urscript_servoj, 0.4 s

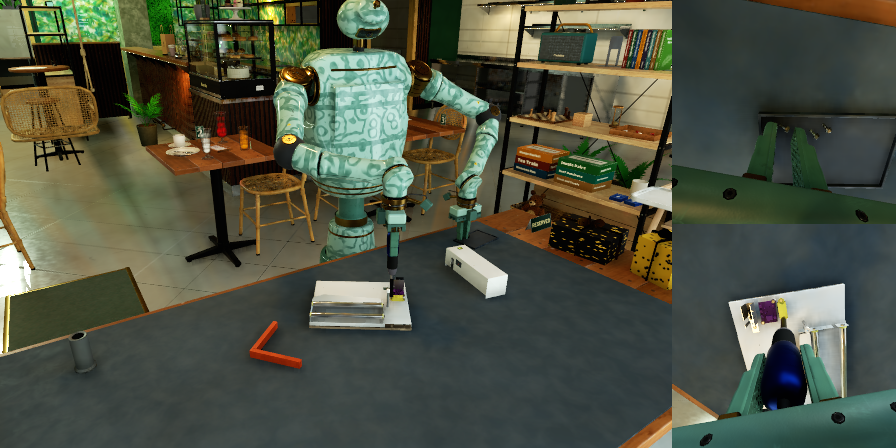R joints 63 31 -75 81 97 -102 18, 501 -183 941, 1 0 -100, 88 -48 0, 35. L joints 50 57 -104 103 64 -60 77, 287 306 781, 0 0 -100, 6 100 0, 17. Torso joints 441. Base. Camera 1427 -906 1505, -79 47 -39, 51 86 0
servoj([1.1005, 0.5403, -1.3070, 1.4116, 1.6882, -1.7736, 0.3199]) # right
rq_move(175) # right
servoj([0.8811, 0.9933, -1.8164, 1.7960, 1.1160, -1.0413, 1.3428]) # left
rq_move(216) # left
set_torso([0.441])
set_base([0.000, 0.000, 0.0000])

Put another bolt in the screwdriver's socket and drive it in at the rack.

servoj([1.0940, 0.5400, -1.3062, 1.4077, 1.6783, -1.7647, 0.3130]) # right
rq_move(199) # right
servoj([0.8807, 0.9936, -1.8164, 1.7967, 1.1151, -1.0411, 1.3435]) # left
